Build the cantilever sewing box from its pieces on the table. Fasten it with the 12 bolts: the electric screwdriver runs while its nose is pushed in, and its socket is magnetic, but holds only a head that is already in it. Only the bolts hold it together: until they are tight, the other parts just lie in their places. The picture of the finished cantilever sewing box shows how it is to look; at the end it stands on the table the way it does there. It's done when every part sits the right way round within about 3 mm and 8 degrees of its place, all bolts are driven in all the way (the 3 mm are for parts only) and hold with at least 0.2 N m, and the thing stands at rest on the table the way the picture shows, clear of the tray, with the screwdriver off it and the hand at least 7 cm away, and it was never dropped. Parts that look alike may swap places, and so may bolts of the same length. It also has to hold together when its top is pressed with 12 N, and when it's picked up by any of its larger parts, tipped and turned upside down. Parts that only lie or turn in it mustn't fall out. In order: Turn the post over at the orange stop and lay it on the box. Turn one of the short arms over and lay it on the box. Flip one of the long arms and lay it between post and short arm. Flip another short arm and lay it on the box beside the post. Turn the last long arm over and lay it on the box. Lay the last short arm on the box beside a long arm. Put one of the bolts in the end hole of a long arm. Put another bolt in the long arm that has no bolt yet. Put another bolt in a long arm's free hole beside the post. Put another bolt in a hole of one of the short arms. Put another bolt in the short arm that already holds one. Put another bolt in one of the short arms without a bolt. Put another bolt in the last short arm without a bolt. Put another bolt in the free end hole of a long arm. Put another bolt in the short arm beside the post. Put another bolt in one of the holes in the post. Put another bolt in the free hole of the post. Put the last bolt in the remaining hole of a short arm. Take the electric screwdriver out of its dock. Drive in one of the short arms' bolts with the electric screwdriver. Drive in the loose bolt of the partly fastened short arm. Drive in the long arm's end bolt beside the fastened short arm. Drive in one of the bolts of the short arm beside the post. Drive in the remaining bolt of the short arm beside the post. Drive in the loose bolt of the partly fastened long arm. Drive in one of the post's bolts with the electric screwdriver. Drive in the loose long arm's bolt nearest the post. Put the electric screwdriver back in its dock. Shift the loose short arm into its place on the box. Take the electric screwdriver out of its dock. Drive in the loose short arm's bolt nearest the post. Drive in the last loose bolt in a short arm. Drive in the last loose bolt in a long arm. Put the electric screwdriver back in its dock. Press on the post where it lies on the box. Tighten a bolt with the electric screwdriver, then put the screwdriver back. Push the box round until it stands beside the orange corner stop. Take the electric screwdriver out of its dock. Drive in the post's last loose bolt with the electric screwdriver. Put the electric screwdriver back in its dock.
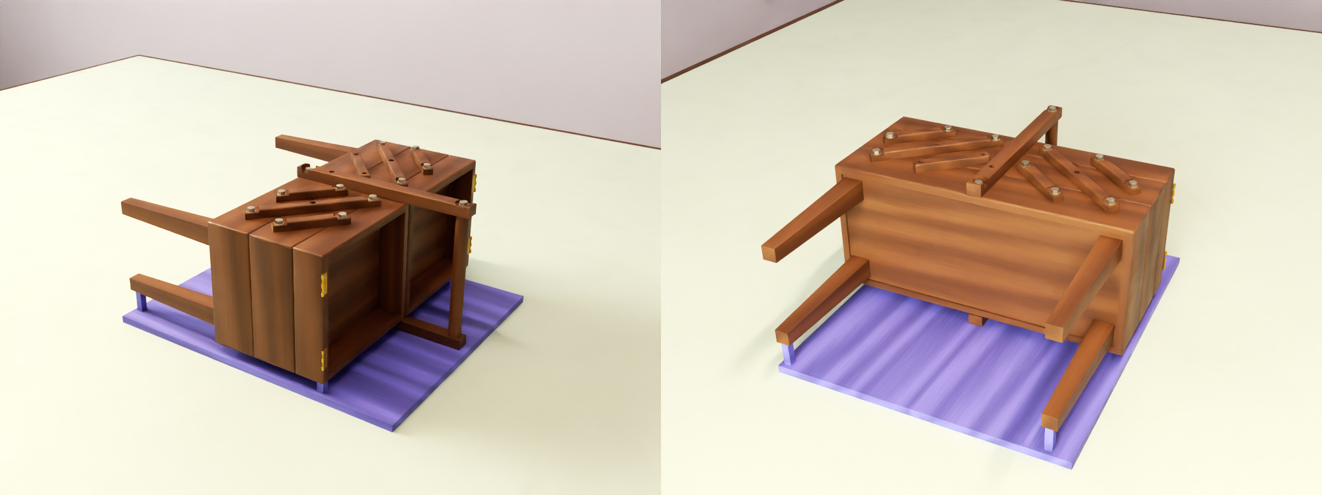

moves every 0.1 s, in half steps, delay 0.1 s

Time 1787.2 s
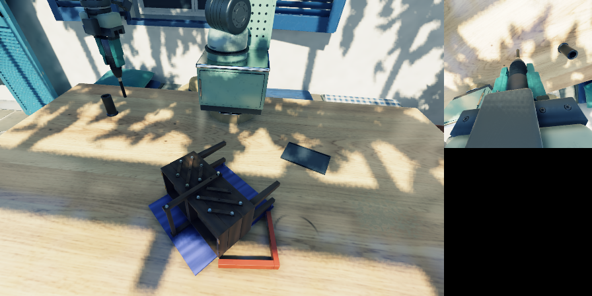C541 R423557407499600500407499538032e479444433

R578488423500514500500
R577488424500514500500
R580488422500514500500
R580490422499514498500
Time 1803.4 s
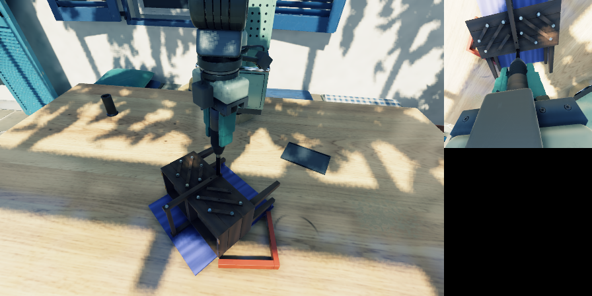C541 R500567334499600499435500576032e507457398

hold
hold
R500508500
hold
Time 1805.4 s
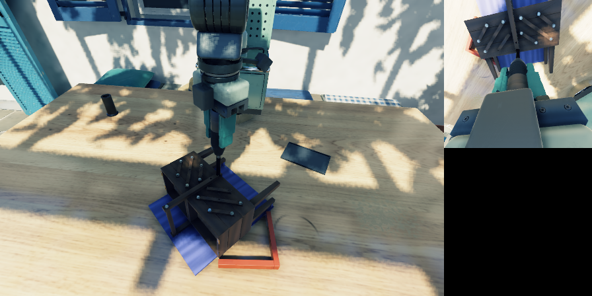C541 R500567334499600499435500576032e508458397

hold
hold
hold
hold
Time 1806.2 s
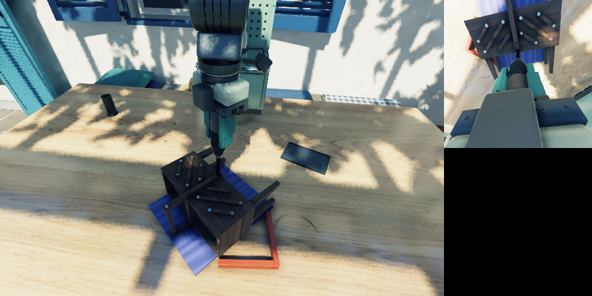C541 R500567334499600499435500576032e508458397

R498508501
hold
hold
hold
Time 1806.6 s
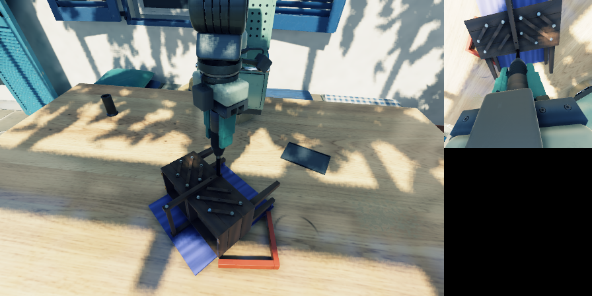C541 R500568334499600499435500576032e508458397

R500508500
hold
hold
R498508501
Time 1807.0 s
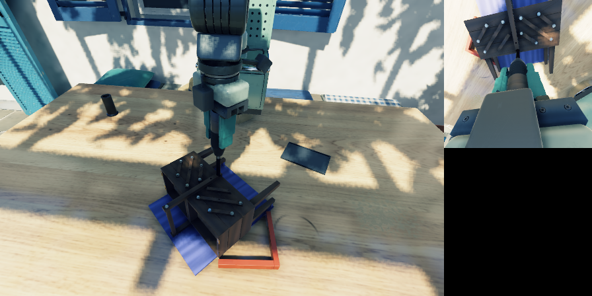C541 R500568334499600499435500576032e508458397

hold
hold
R500508500
hold
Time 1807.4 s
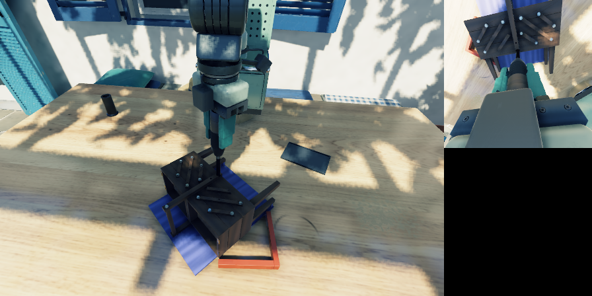C541 R500568334499600499435500576032e508458397

hold
R498508501
hold
R498508501
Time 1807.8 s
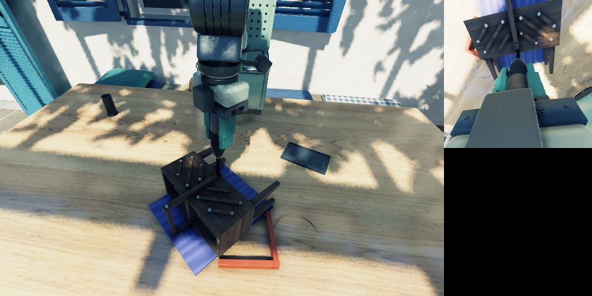C541 R500568334499600499435500576032e508458397

hold
hold
hold
R500510500
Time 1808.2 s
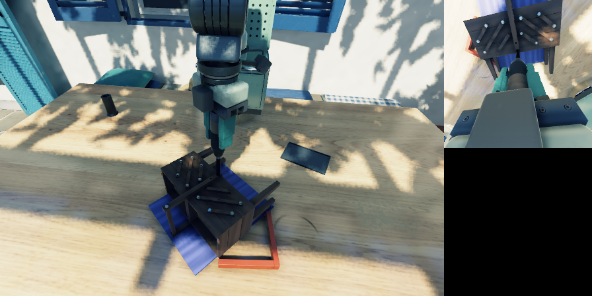C541 R500568334499600499435500576032e508458397

hold
hold
hold
hold
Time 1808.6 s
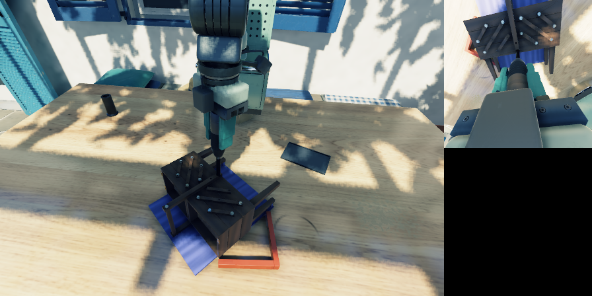C541 R500568334499600499435500576032e508458397

hold
hold
hold
hold
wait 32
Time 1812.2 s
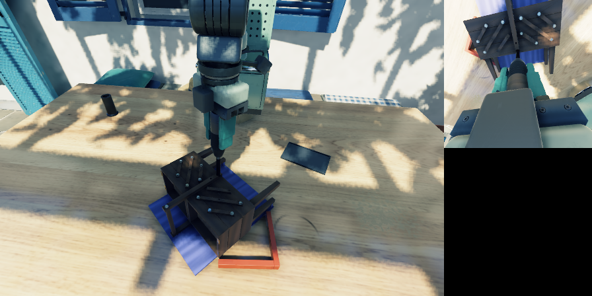C541 R500568334499600499435500576032e508458397

hold
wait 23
R498492501
R498456501
R498438501
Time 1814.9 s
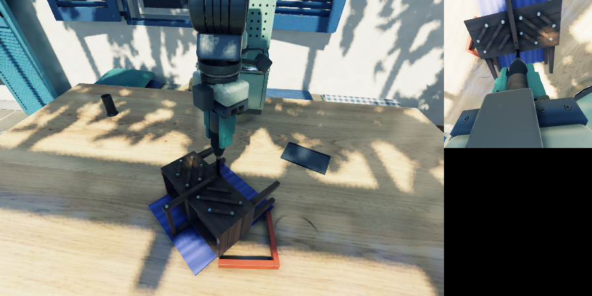C541 R500567334499600499435500576032e508458397

R499452498
R498482497
R498494497
R498496497
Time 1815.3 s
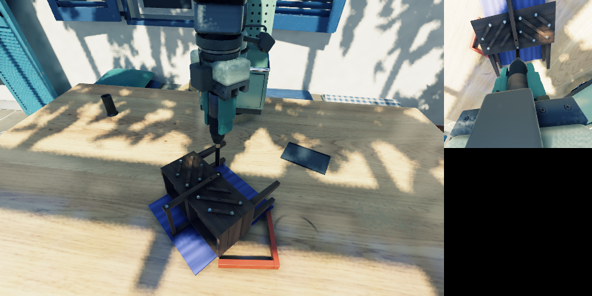C541 R500559333499600499435500576032e508455401

hold
hold
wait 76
R499498498
R491498490
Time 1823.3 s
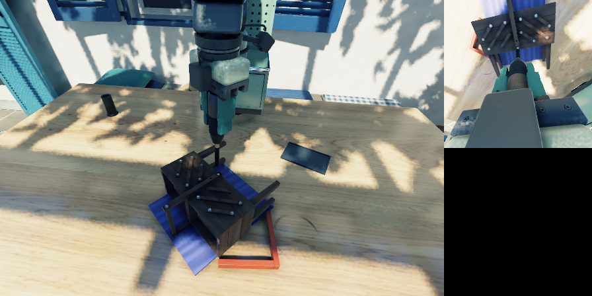C541 R500559333499600499435500576032e508455401

R477498480
R458496466
R441494453
R432496442
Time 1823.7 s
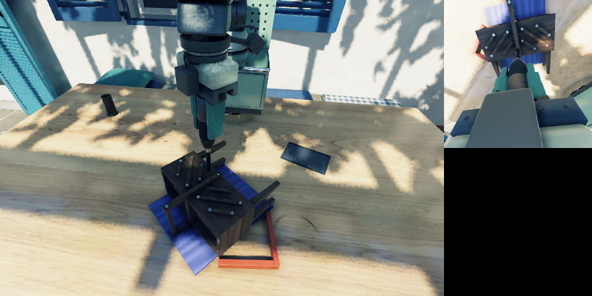C541 R493558328499600499435500576032e506457398

R431498441
R432498442
R436496444
R452496458
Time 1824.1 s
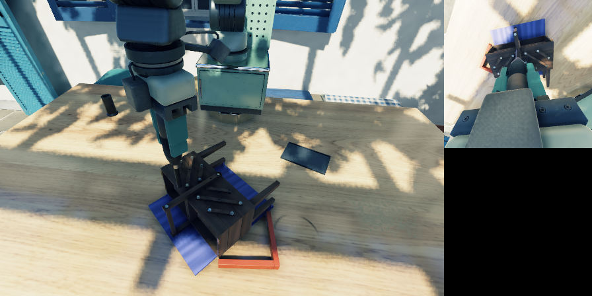C541 R479558316499600499435500576032e499465389

R465498470
R485498486
hold
hold
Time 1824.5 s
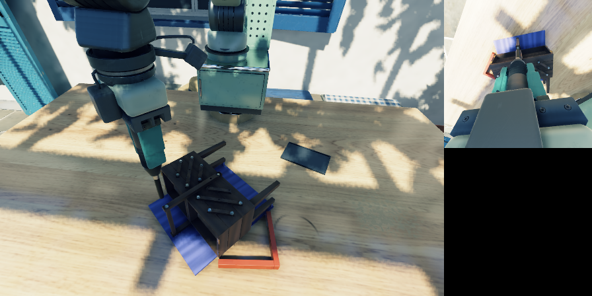C541 R473558310499600499435500576032e495471385

R500498500
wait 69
R500502500
R501512502
R502522503
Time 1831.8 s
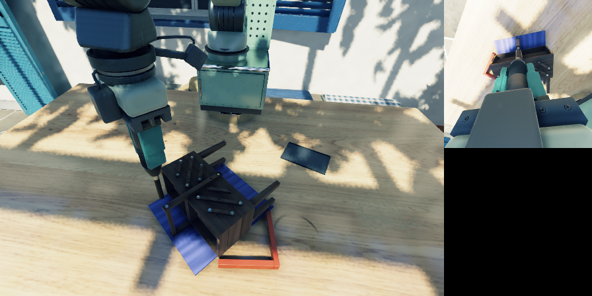C541 R473558310499600499435500576032e495471385

R505532504
R504532502
R503524501
R501514502
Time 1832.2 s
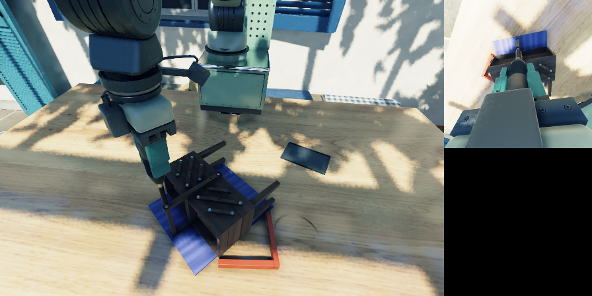C541 R474564311499600499435500576032e495473383

R501506502
R500502500
R499500498
R499500498
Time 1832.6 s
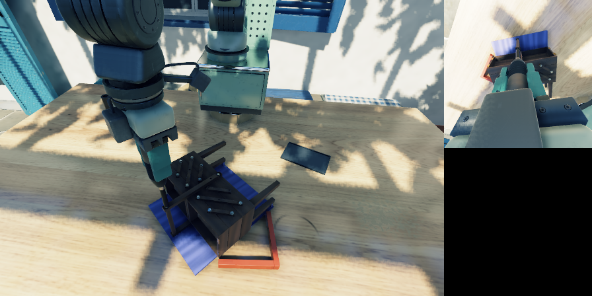C541 R474566311499600499435500576032e495473383

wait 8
R500500500
R500504500
R500508500
R500508500
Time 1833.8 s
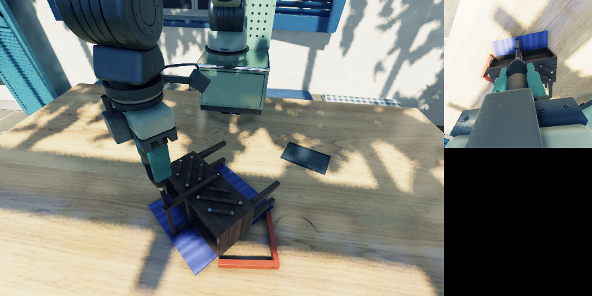C541 R474566311499600499435500576032e495474383

R500508500
R500506500
R500508500
hold
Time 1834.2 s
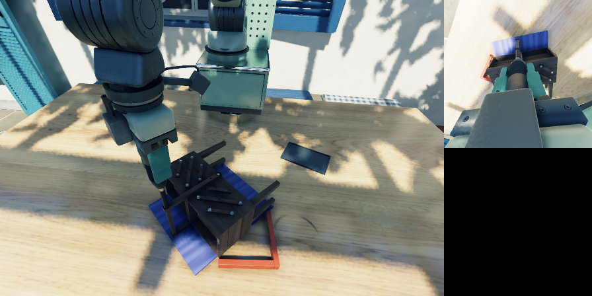C541 R474567311499600499435500576032e495474383

R500508500
hold
R500508500
R500510500
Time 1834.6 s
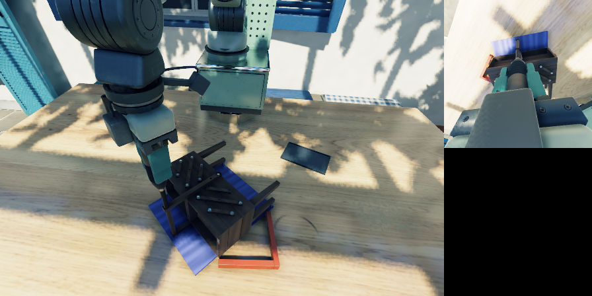C541 R474567311499600499435500576032e495474382

hold
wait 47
R500506500
R500460500
R500406500
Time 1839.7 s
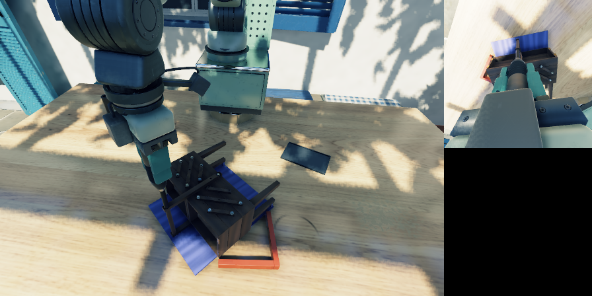C541 R474567311499600499435500576032e495474382

R500406500
R498452501
hold
hold
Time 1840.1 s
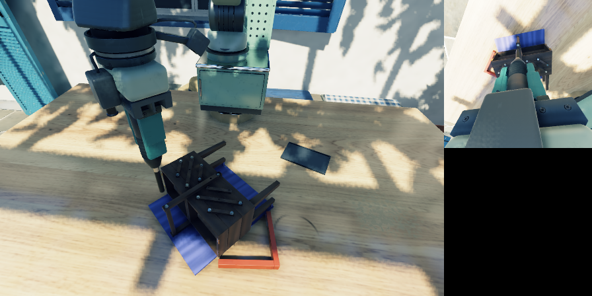C541 R474553311499600499435500576032e496469386

hold
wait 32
R498496504
R493488512
R483480528
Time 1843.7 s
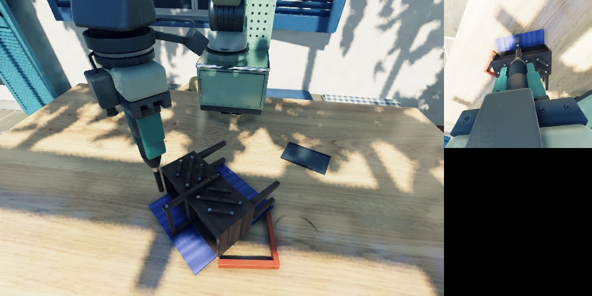C541 R474553311499600499435500576032e495469386

R468474548
R454476567
R446480580
R445488586
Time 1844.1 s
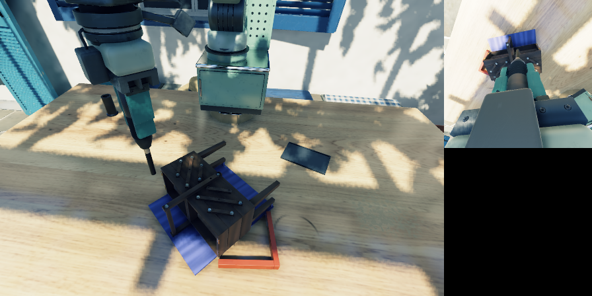C541 R468549320499600499435500576032e494462393

R442492590
R444496589
R442498590
R442502590
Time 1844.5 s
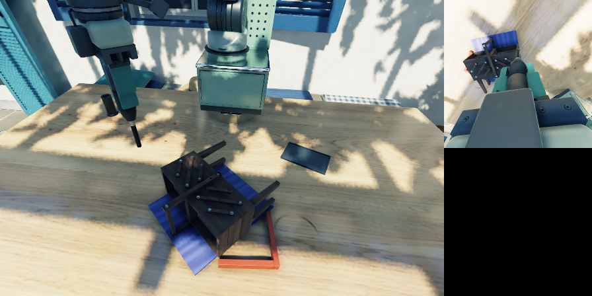C541 R456548339499600499435500576032e490454405

R441504588
R441506591
R442504590
R441504588
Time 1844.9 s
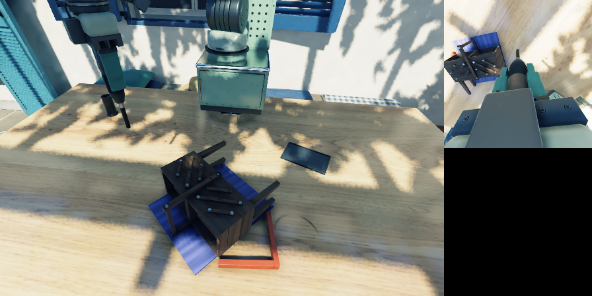C541 R443549357499600499435500576032e486449414

R441506588
R441508588
R441508588
R440508589
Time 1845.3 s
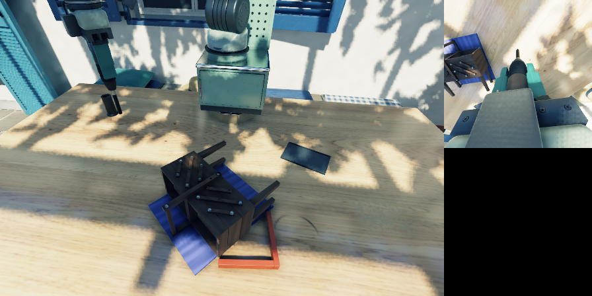C541 R431550375499600499435500576032e483447422

R440508589
R440510589
R441512588
R443514587
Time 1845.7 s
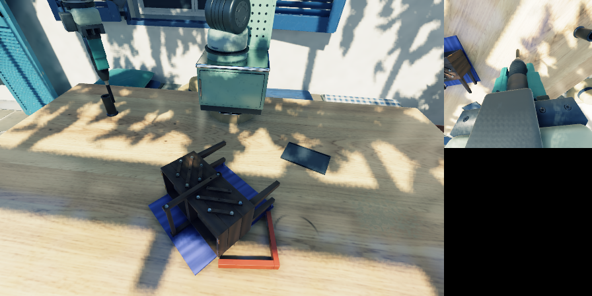C541 R419553394499600499435500576032e477447427

R440514589
R441516588
R441516591
R441518591
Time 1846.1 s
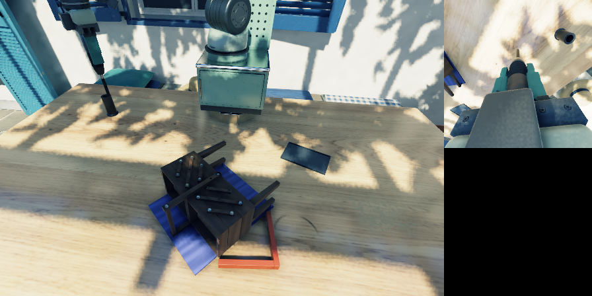C541 R406556411499600499435500576032e470448431

R443520587
R443524587
R443526584
R447526579
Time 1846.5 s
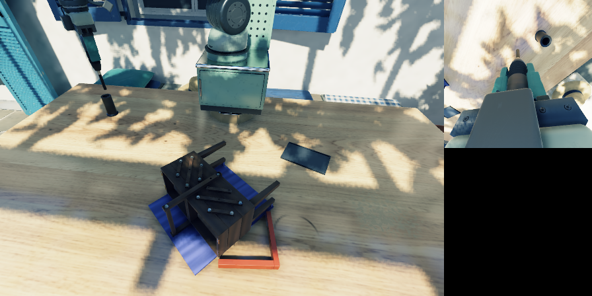C541 R394560430499600499435500576032e460452435

R455528569
R463532556
R475538538
R486540522
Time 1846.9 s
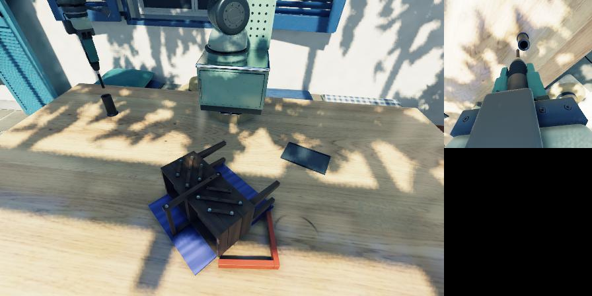C541 R385567444499600499435500576032e450458440

R496540508
R499544503
R501548502
R500550500
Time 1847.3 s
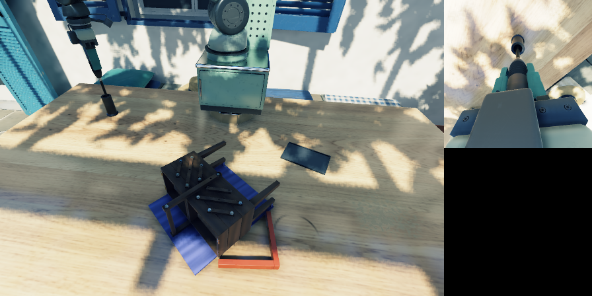C541 R383576447499600499435500576032e444463441

R502554499
R502554499
R500548500
R500536500
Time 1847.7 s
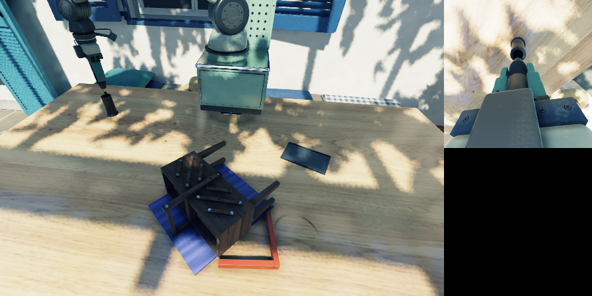C541 R383587447499600499435500576032e439468441

R499522498
R500510500
hold
hold
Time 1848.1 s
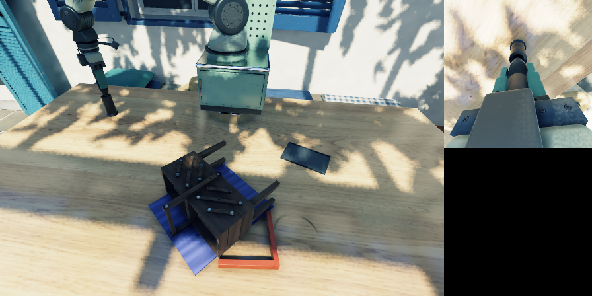C541 R383593447499600499435500576032e436471441

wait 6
R500500500
R500504500
R500506500
R500508500
R500508500
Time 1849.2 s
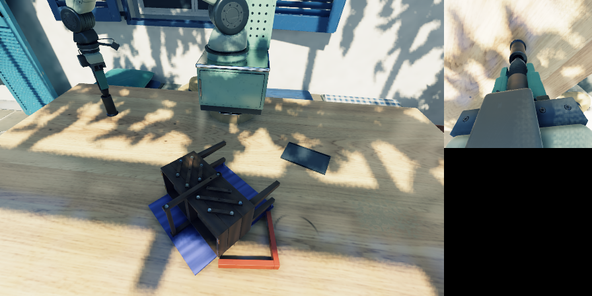C541 R383593447499600499435500576032e435472441

R500508500
R500506500
R500506500
R500506500
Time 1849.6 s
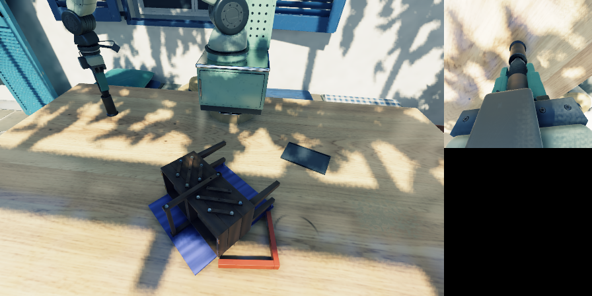C541 R382595447498600499435500576032e434473441

hold
hold
R503500501
hold
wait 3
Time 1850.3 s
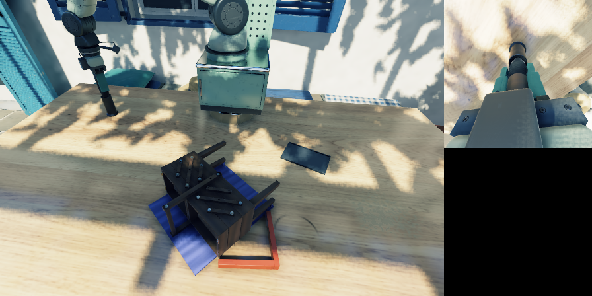C541 R382596447498600499435500576032e434473441

hold
R503502501502500499520
hold
hold
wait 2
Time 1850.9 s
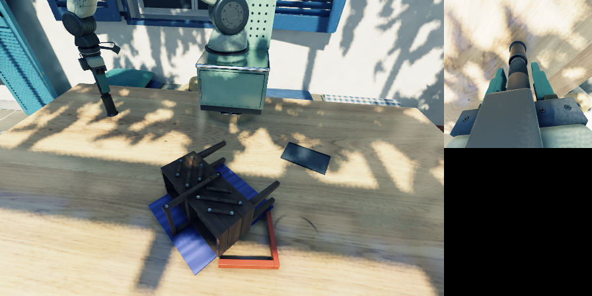C541 R383596447498600500435499576052e434474440

hold
R500494500
R500486500
R500472500
R500454500
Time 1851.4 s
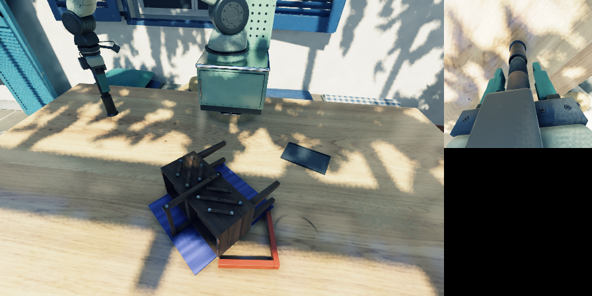C541 R383595447499600500435499576052e435473440

R500438500
R499428498
R500428500
R498432501
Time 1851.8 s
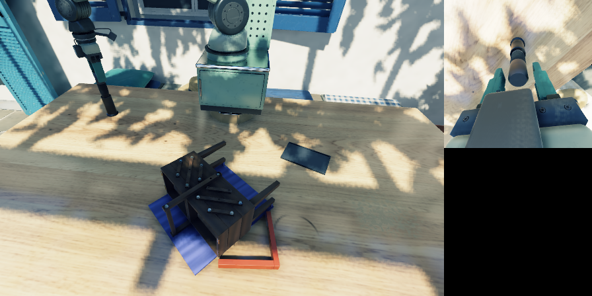C541 R383583447499600500435499576052e440466440

R500442500
R500458500
R500476500
hold
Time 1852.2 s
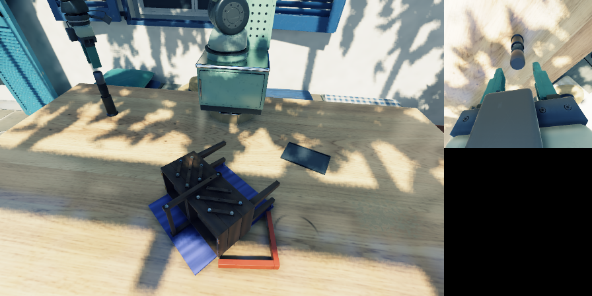C541 R383571447499600500435499576052e446461441

hold
R500500500
hold
hold
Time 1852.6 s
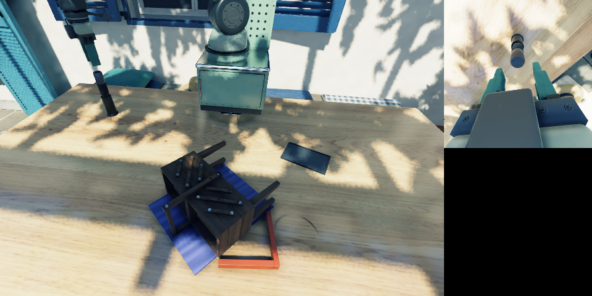C541 R383570447499600500435499576052e447460441

hold
hold
hold
hold
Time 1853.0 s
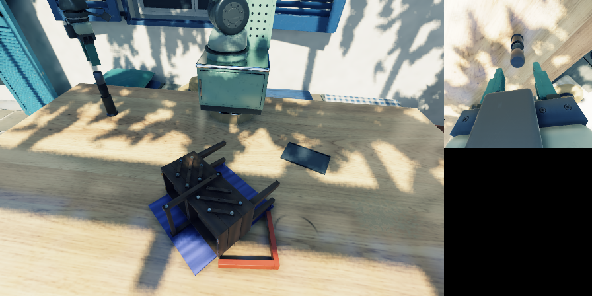C541 R383570447499600500435499576052e447460441

hold
hold
hold
hold
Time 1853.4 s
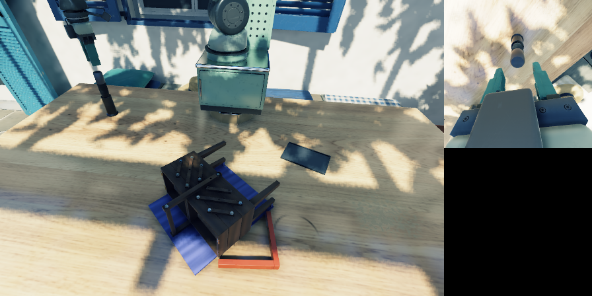C541 R383570447499600500435499576052e447460441

done
